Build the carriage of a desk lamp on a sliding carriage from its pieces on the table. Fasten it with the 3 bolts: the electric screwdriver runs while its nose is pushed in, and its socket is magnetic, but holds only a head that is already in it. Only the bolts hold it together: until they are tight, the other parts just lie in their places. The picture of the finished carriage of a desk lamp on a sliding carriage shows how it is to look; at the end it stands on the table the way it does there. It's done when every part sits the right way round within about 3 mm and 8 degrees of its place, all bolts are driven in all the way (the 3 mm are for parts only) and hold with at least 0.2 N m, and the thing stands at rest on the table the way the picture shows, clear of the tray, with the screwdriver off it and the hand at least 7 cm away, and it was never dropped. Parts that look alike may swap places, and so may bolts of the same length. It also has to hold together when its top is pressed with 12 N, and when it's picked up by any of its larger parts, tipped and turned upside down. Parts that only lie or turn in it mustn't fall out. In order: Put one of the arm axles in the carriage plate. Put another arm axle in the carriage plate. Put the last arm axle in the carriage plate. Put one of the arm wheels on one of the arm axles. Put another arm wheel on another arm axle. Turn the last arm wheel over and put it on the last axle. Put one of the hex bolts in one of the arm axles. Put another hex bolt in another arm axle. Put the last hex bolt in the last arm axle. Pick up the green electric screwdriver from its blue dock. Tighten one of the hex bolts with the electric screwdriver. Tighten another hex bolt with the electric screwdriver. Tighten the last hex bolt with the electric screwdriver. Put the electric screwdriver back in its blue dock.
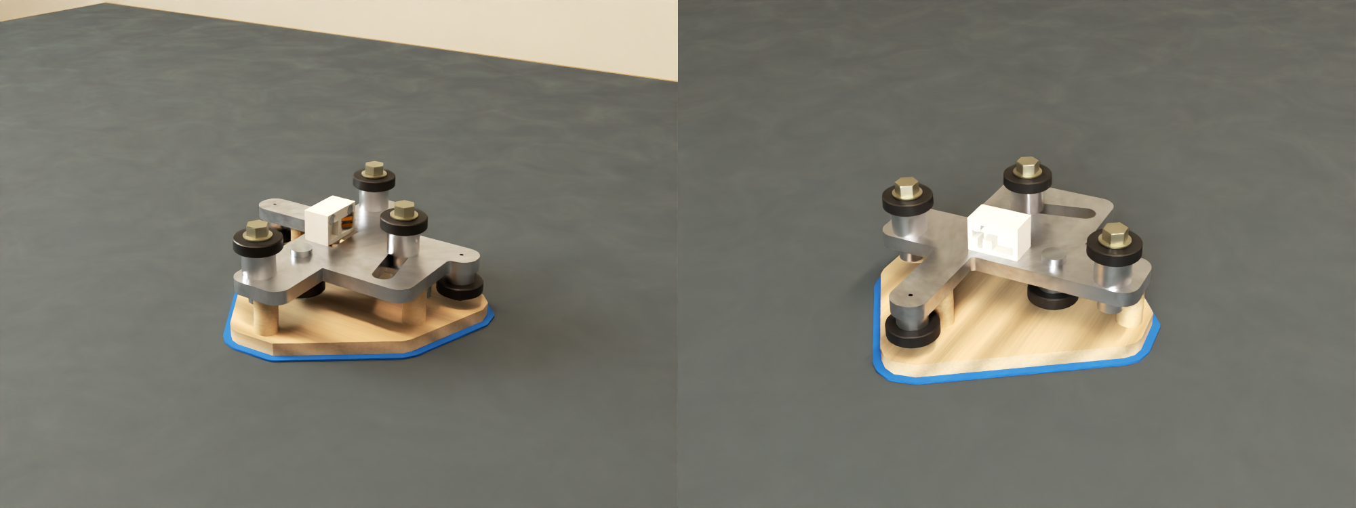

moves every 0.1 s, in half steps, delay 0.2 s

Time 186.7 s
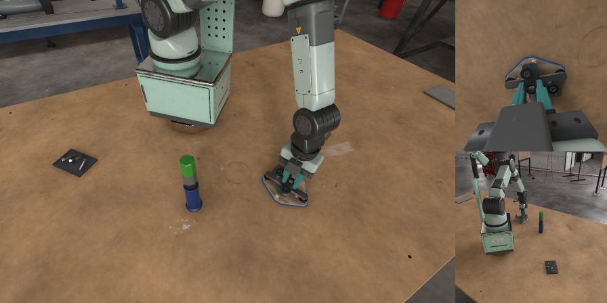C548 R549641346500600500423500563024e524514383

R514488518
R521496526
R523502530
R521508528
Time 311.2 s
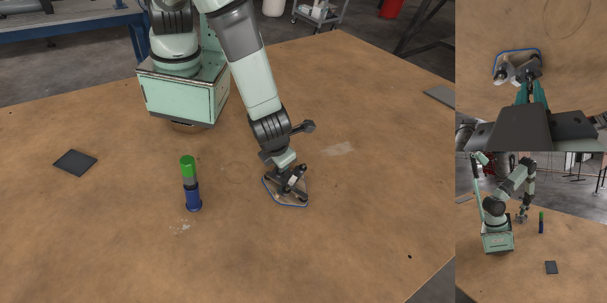C548 R542634354529593523450495586013e491508363

R503504502499500502500
R503504502501498498500
R502504501506498492500
R498502499509500484500
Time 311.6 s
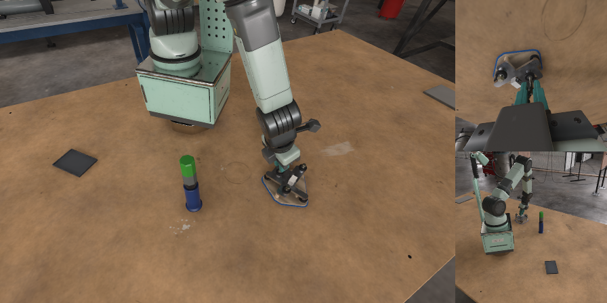C548 R543634355526594521451494587013e493508364

R497502498512500481500
R496500499512500481500
R495500496512500481500
R495502496509500484500
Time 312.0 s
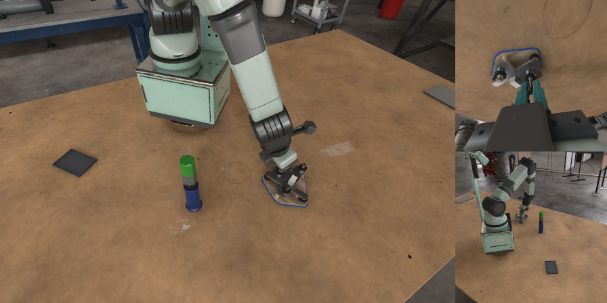C548 R542635355536589527449494586013e482513356

R495506496507500490500
R497508498
R497510498
R498512499
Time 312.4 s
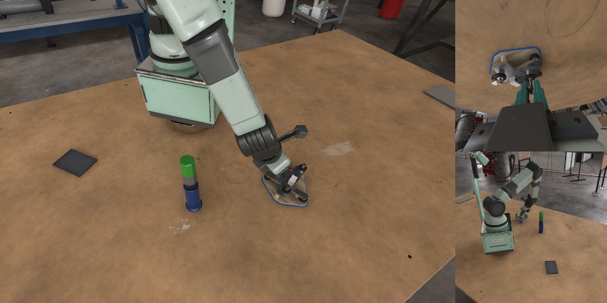C548 R541636354544584532449493586013e475518352

R498512499
R498512499
R498510499
R500510500
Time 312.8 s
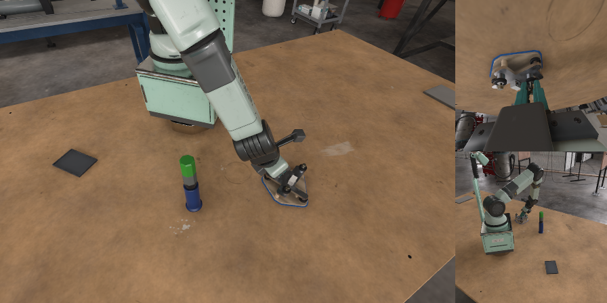C548 R541638354544584533449493586013e475520351

R500508500
R500504500
R500502500
hold
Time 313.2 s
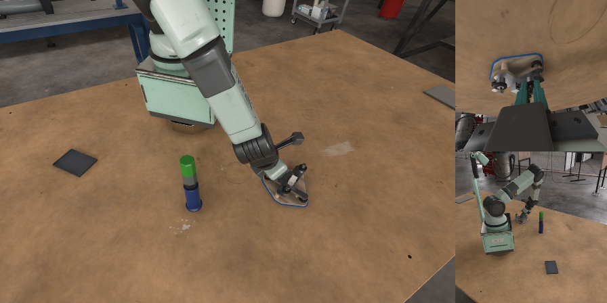C548 R541640354544584532449494586013e475522350

hold
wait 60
R500500500500500500515
R500500500500500500510
hold
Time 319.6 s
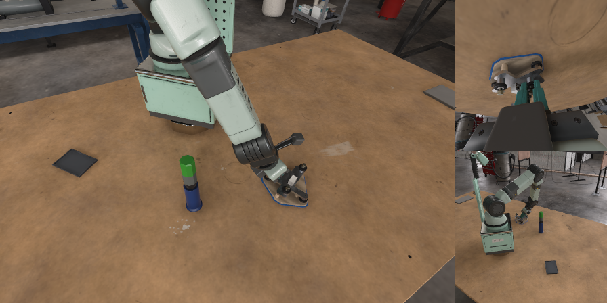C548 R541640354544584532449494586018e475522350

hold
hold
R498498499
R497494498
R495488496
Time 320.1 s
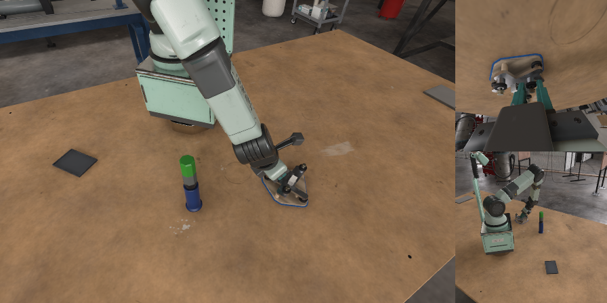C548 R541640354544584532449494586023e475521350

R491480496499500502500
R479466492496502505500
R462456487494504508500
R444448481492504511500
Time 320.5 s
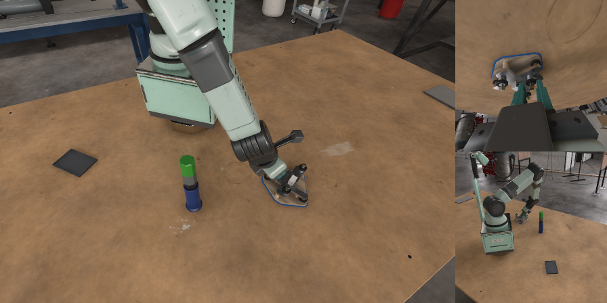C548 R538635352542585531449494586023e474516353

R431440476489506514529
R420438473487506518500
R415440474487506520500e487426560
R412444471487508520500
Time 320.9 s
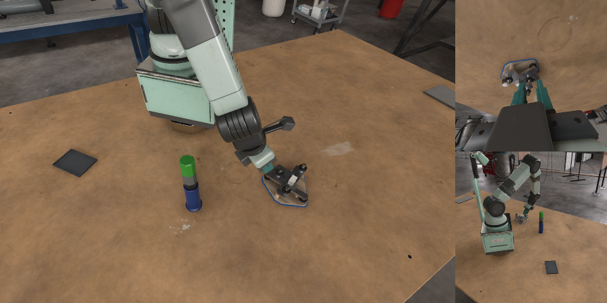C548 R524623348535591522454496589036e471501363

R408444469488508523500
R410444470488508523500
R409446472488508523500
R406454475488506523500
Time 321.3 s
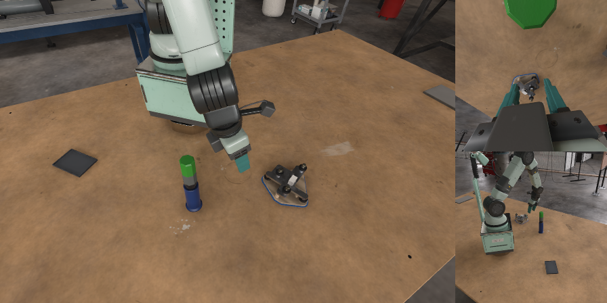C548 R504611341521597512460498592052e469488376

R409464475489506522500
R421482476490506520500
R436496479492506517500
R455502487495504514500
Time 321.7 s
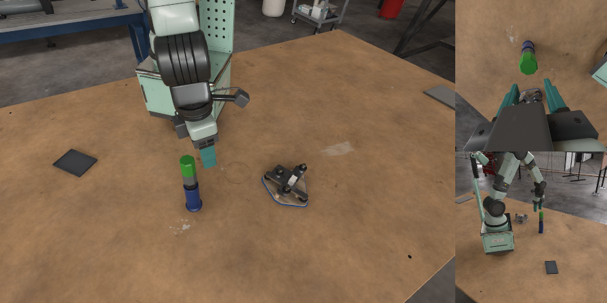C548 R486603336506600503465500594052e468482385

R476504492
R492504497
R498502499499500502500
R500502500
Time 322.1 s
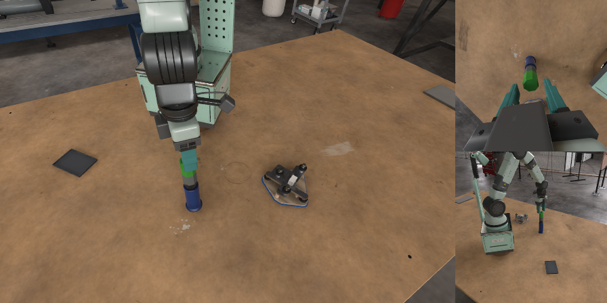C548 R479604334500600500466500594052e469482385

hold
hold
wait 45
R500504500
R500510500
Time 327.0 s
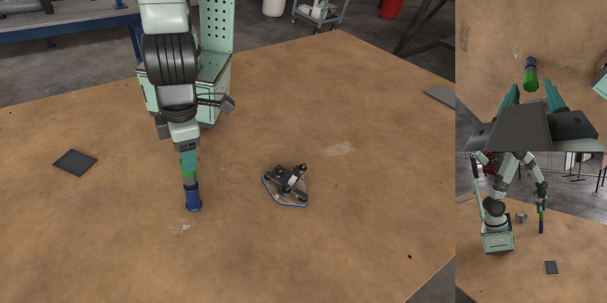C548 R479604334500600500466500594052e469482385

R500522500
R501536498
R501546498
R500552500
